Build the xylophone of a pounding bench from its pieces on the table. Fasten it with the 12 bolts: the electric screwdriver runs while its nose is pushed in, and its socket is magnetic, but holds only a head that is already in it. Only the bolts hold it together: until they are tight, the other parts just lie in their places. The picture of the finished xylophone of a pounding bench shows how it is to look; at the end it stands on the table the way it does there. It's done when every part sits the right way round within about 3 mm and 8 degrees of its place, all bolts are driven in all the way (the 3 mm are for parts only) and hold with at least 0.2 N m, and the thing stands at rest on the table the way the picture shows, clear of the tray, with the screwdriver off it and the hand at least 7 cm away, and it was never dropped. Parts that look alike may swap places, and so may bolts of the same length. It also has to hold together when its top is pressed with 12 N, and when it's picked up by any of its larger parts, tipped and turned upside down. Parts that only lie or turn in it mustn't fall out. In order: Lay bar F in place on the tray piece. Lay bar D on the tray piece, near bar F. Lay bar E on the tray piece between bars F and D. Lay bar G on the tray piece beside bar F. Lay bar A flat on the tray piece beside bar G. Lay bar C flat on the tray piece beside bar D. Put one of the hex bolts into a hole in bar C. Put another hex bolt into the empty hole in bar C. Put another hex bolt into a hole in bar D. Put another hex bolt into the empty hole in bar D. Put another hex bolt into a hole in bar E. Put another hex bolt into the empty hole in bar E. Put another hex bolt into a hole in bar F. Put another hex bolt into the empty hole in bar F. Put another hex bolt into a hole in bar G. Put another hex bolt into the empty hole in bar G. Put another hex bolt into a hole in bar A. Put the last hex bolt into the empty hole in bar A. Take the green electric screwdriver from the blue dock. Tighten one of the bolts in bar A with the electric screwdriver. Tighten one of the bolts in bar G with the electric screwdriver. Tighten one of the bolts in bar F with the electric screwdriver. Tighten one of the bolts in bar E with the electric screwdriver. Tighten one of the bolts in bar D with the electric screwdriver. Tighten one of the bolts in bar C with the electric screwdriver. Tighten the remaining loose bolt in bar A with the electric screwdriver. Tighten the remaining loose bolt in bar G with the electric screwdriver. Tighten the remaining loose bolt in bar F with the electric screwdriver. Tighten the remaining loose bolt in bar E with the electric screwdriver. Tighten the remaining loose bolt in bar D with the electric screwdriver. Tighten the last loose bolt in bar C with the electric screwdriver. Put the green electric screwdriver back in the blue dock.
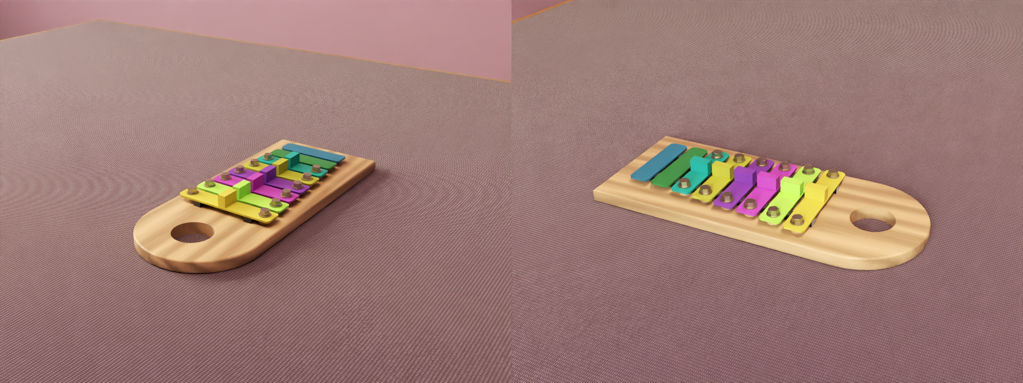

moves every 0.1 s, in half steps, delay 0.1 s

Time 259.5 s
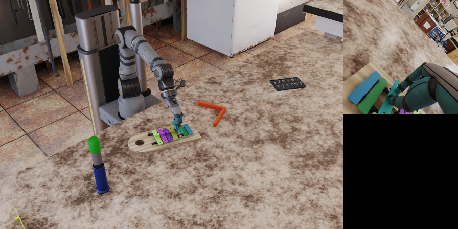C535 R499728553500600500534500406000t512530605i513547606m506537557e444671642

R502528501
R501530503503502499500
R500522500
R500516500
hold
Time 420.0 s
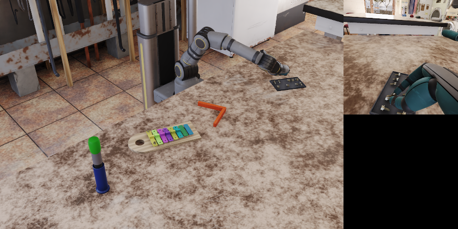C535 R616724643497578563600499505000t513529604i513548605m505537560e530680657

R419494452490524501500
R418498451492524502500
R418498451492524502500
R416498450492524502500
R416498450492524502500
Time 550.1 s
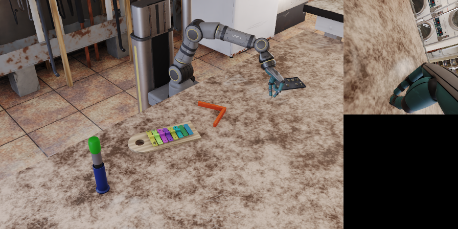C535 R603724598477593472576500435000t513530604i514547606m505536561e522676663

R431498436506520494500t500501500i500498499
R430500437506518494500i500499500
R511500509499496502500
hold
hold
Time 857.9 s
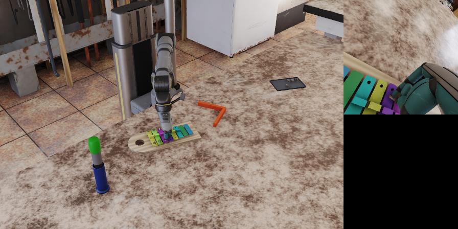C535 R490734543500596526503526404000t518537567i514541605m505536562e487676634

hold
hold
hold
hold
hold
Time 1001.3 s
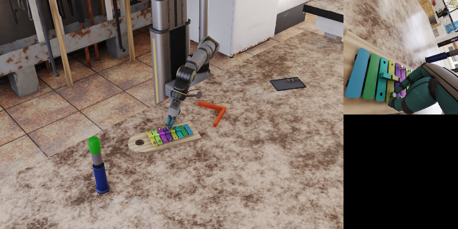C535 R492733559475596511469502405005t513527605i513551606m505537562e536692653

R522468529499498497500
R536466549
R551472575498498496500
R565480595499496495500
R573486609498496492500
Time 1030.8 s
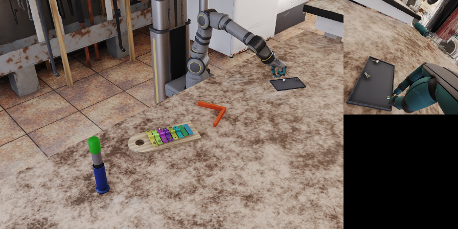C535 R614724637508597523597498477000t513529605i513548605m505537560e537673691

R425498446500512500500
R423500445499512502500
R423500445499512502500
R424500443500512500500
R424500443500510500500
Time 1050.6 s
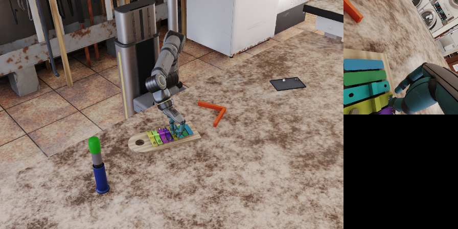C535 R497730544489599493581505441005t513527605i513551606m505537562e497675636

R500434500e500430500
R500430500e500428500
R500438500e501432498
R500452500e503444499
R500472500
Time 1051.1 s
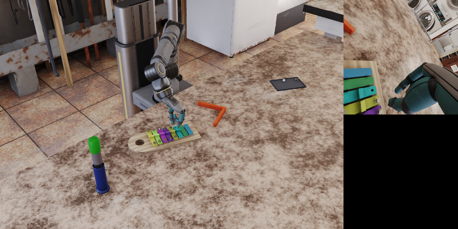C535 R497718544489599493581505441005t513526605i513551606m505537562e496665636

hold
hold
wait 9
R502500501
R504502505504502498500
R509504512510504492500
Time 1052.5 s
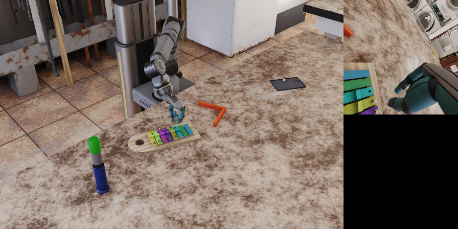C535 R497716544489599493581505441005t513526605i513551606m505537562e497660636

R513508522517506487500
R518512532523508481500
R524516542529512475500
R527518549531514472500
R528520551533514468500
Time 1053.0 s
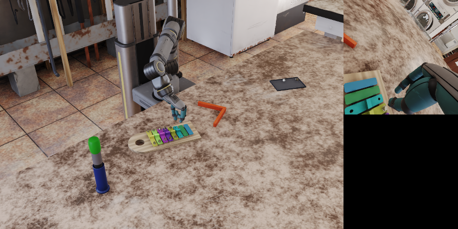C535 R500718549499600505578504438005t513526605i513551606m505537562e496660636

R528520554533514468500
R528520554534514467500
R528520554532512466500
R528522554532512466500
R528520551529512466500
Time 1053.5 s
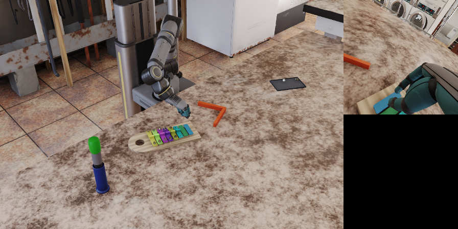C535 R507722562525593528572502430005t513526605i513551606m505537562e494659638

R525518548527512470500
R523516539523510474500
R517514531517506480500
R511510521511504486500
R506504510507502492500
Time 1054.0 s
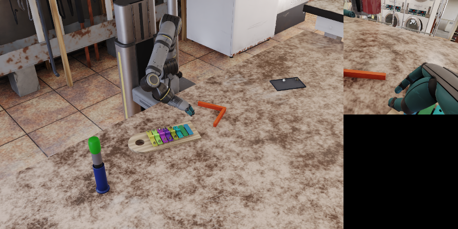C535 R513726571544581540567500426005t513526605i513551606m505537562e493658639

hold
hold
hold
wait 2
B500501500
B500508500
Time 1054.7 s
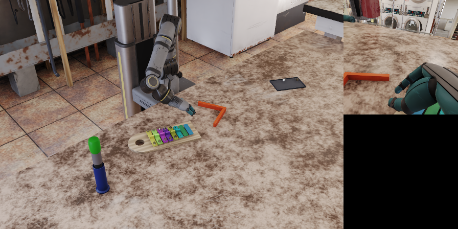C535 R513726572546579541567500425005t513526605i513551606m505537562e493659639

B499521500
B499535500
B498546500
B498554500
B498560500
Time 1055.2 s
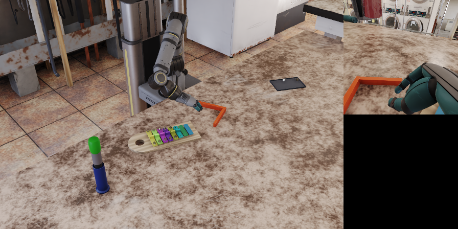C535 R523726581546579541567500425005t513526605i513551606m505537562e503659648

B498562501
B498560501
B498555500
B498547500
B498536500
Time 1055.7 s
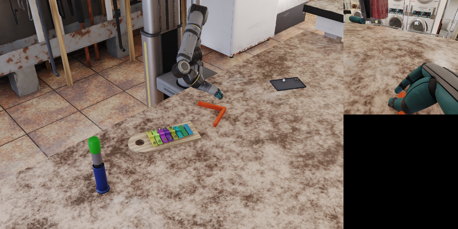C535 R548726605546579541567500425005t513526605i513551606m505537562e529659673

B499523500
hold
hold
hold
hold
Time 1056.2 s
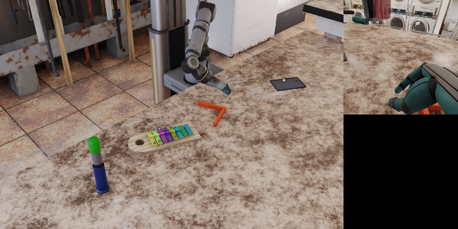C535 R554726610546579541567500425005t513526605i513551606m505537562e534659677

hold
hold
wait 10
R503500499
R511498504500496500500
R526496511500488500500
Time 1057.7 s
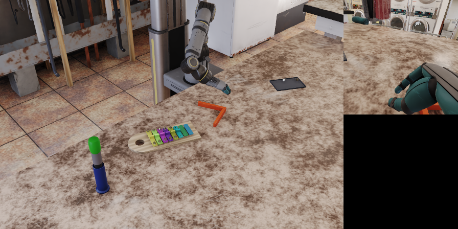C535 R554726610546579541567500425005t513526605i513551606m505537562e533659677

R548494522500480500500
R568494531500472500500
R588492541500464500500
R597490549500458500500
R599492557500454500500
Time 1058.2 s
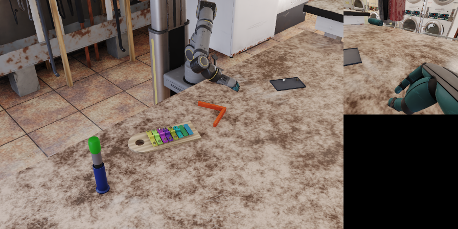C535 R568725617536579549580500440005t513526605i513551606m505537562e535658679

R596494562500452500500
R590496568501452498500
R584496569501452498500
R581498572501454498500
R579500571500454500500
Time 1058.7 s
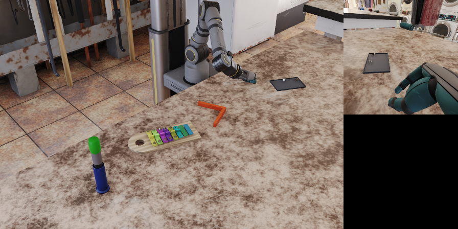C535 R585724631518579559596500470005t513526605i513551606m505537562e539659680

R580502569500454500500
R582502565500454500500
R591504559500456500500
R599506550501458498500e562528486
R608510534501462498500
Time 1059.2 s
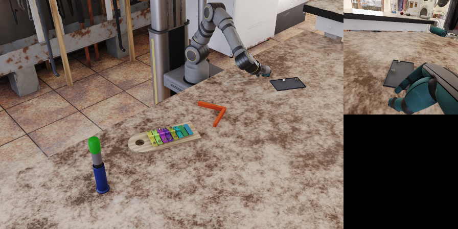C535 R600724643500579561600500499005t513526605i513551606m505537562e544660679

R615514522500464500500
R624516511500468500500
R624518507500470500500
R616518502501472498500
R599516501501476498500
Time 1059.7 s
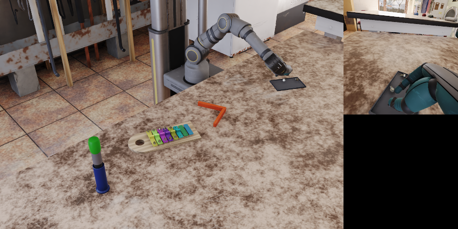C535 R626727647483579559597501526005t513526605i513551606m505537562e564675671

R574512500501482498500
R549506499
R526502499501496498500
hold
R504500498
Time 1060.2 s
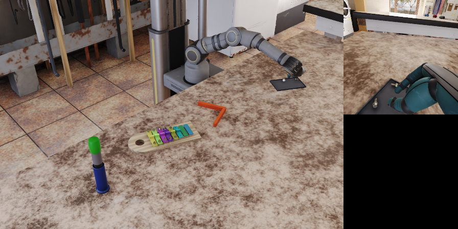C535 R636729647479579558594501534005t513526605i513551606m505537562e570685666

hold
hold
hold
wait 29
R496498500500504500500
R493498500500510500500
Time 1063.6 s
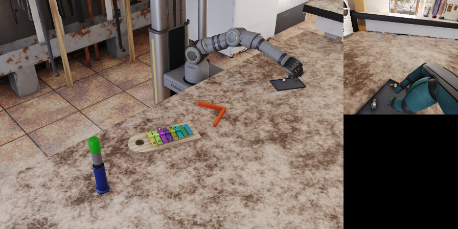C535 R637729647479579558594500533005t513526605i513551606m505537562e570686666

R487498502500520500500
R483498501500530500500
R477500503500540500500
R475500503500546500500
R472498504500550500500
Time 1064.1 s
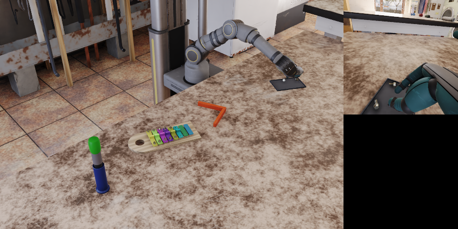C535 R634729647490578561599500516005t513526605i513551606m505537562e566678670

R472498504500550500500
R470498503499552502500e449442554
R471500506499552502500
R471500506500552500500
R471500506500552500500
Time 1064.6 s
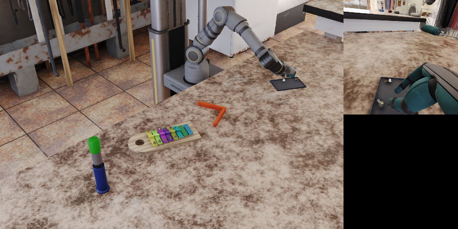C535 R630729648512579561598500479005t513526605i513551606m505537562e556665680

R473500507500550500500
R473498507499550502500
R474498508500546500500
R478500506500540500500
R484500504500530500500
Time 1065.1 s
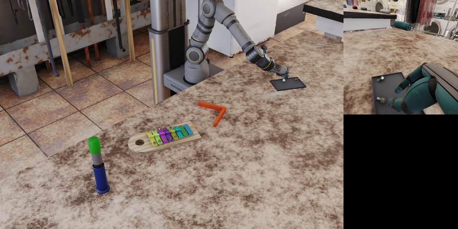C535 R625729650534578552583500445005t513526605i513551606m505537562e540657690

R487500502499522502500
hold
hold
R498500499500502500500
hold
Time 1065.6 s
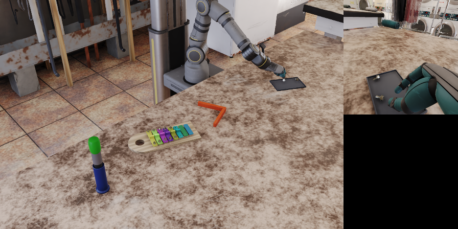C535 R623729650538579548578500437005t513526605i513551606m505537562e536655691

hold
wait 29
R502500501501500498500
R503504502507500492500
R507512504514500485500
R510518506522500476500
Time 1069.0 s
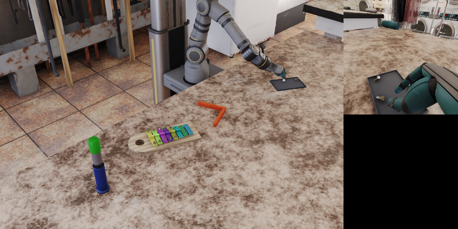C535 R624730650540577549577500437005t513526605i513551606m505537562e537656691

R514524508526500469500
R516526508529500464500
R516528508529500464500
R516528508528500465500
R515528506525500470500
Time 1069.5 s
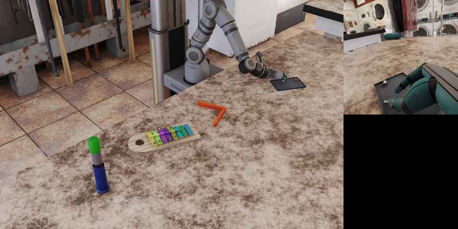C535 R627735653556554563577494437005t513526605i513551606m505537562e548660685

R510528503517500480500
R504526500510500487500
R502518501
R500512500
hold
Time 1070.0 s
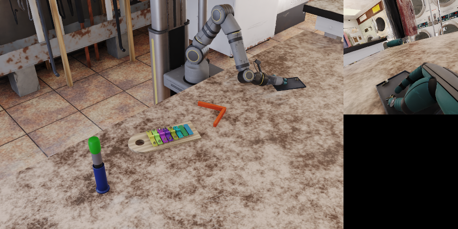C535 R629739654561544566576491436005t513526605i513551606m505537562e554663681

hold
hold
hold
Rt499501500
hold
hold
hold
Rt498500499
hold
hold
hold
Rt498500500
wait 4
Rt498499501
hold
hold
Rt497499500
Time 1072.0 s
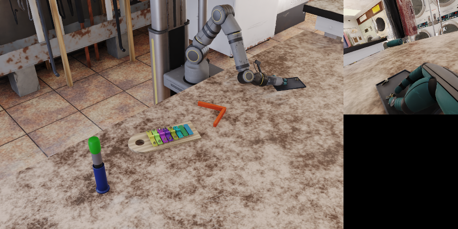C535 R629739654561543567576492436004t513528605i513551606m505537562e554664681

hold
hold
hold
Rt497498500
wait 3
R500500500502500504500
R498500499507500511500
R498500499511500513500
R498500499509500512500
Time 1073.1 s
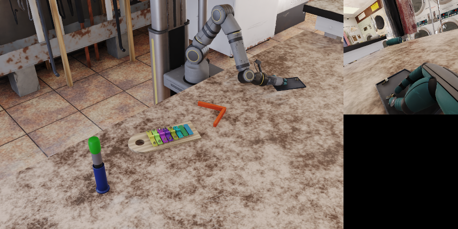C535 R629739654559544568577497436004t512527604i513551606m505537562e554663681

R500500500
R504500505t498498500
R506500506
R507500504t498498500
R506500501501496498500
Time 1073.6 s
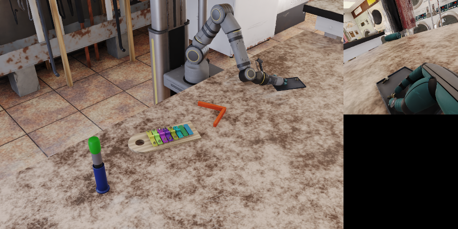C535 R629739654557544569577501436005t512526604i513551606m505537562e553663682

R508500498501486498500
R509500496500476500500
R510498494500470500500t499500500
R510498494500472500500t499501500
R508498495500480500500
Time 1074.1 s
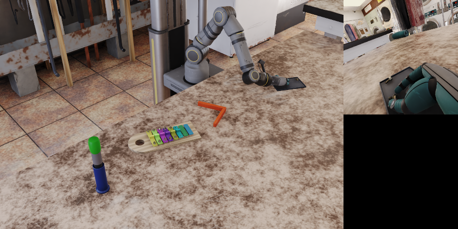C535 R631739654547544577585501448006t511525605i513551606m505537562e557666679

Rt501502500
R498500499
R496502500
hold
hold
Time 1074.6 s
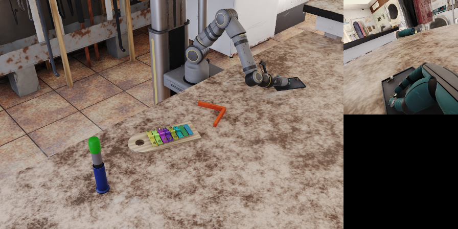C535 R631739654543544579588500452004t512527605i513551606m505537562e558667677

hold
hold
hold
hold
hold
hold
Rt500499500
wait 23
R500498500
R500496500
hold
hold
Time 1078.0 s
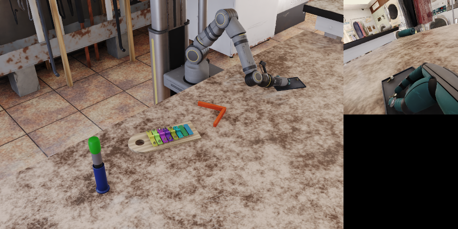C535 R631739654543544579587500452005t513527604i513551606m505537562e558667678

R498500499
R499500497
hold
R503500495500496500500t500501500
R506498494500486500500
R508498495500480500500e523522488
hold
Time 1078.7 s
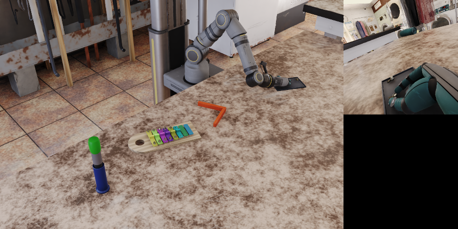C535 R632739654539544581590500457004t513527604i513551606m505537562e560669676

R503500499500490500500
R498500499
hold
R497500501
hold
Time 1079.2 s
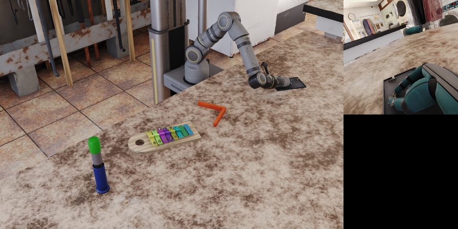C535 R632739654535544583592500461004t513527604i513551606m505537562e561670676

hold
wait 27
R498500499499500497500
R499500497496500488500
R499502497492502479500
R499502497492502481500
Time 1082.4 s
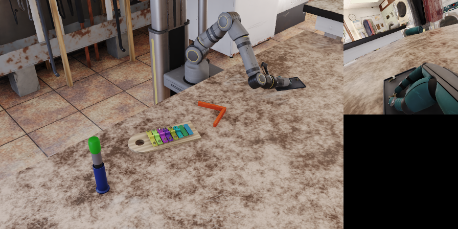C535 R632739654537544582592497461004t513527604i513551606m505537562e561670675

hold
Rt499500500
hold
hold
Rt498503500i500496500
Rt498505500i500494500
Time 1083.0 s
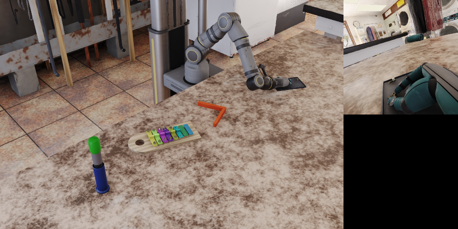C535 R632739653540544580591490460004t514527605i513551606m505537562e561671675

Ri500494500
Rt499502499i501497499
Rm500500499
hold
Ri500498499m500500498
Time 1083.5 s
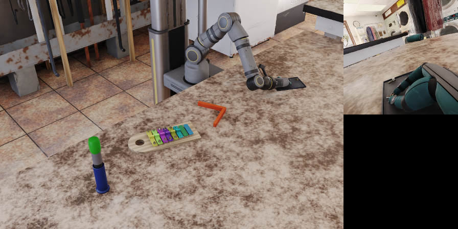C535 R632739653540544580591490460000t514529605i514548606m505537562e561671675

hold
hold
hold
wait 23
R500498500
R500494500
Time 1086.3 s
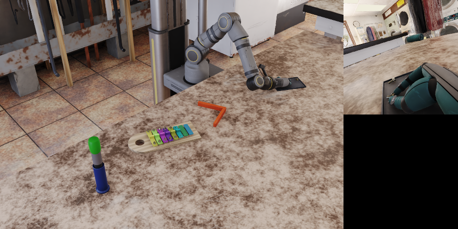C535 R632739653540544580591490460000t514529604i513548605m505537560e561671675

R500490500497500501500
R500484500495500504500
R500480500488500509500
R500476500482502515500
R499474502474502520500i500499500
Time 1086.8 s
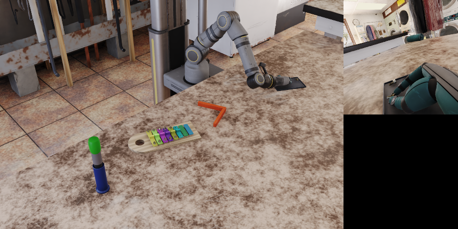C535 R632737654539547579591491460000t513529604i513548605m505537560e560669676

R497474501471502525500
R494472499468504525500t500502500
R488466493470504524500
R479462485473506519500
R469458477479508515500
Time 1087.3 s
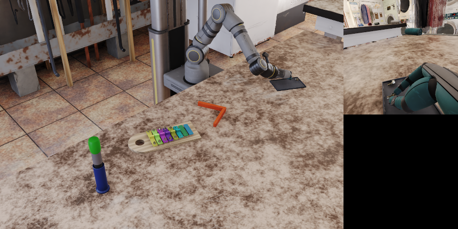C535 R630732653531568566591498459000t513529605i513548606m505537560e551661685

R457458470484510511500i500498499
R447460464489512507500
R439468459491514507500
R432476454492514505500
R428486450492516505500
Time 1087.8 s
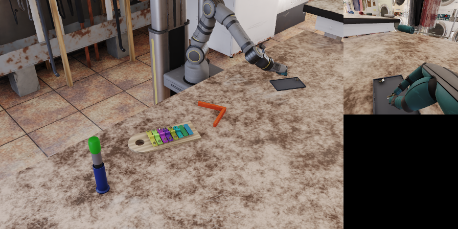C535 R621725646531577556588500452000t513529605i513548605m505537560e541657688

R427492447493516503500
R425496446493516503500
R424500448495516504500
R424500448494516506500
R424500448494518506500
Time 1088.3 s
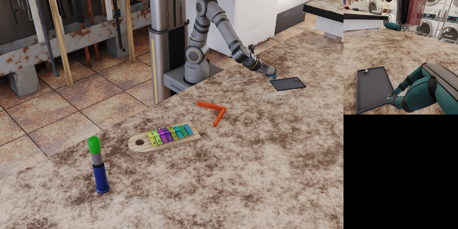C535 R607723637535580550583499444000t513529605i513548605m505537560e535656689

R424498448492518505500
R424500448492518505500
R423498449494516506500
R423498449494516506500
R423498449494516506500
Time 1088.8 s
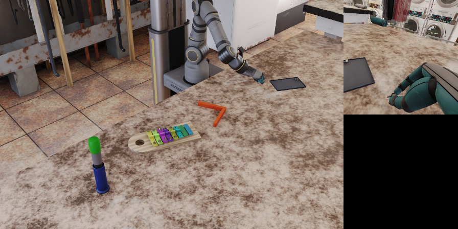C535 R592724626538583541575499434000t513529605i513548605m505537560e530655690

R424498448494516506500
R424498448494518506500
R424500448494518506500
R426500449494518506500
R426502449496516507500
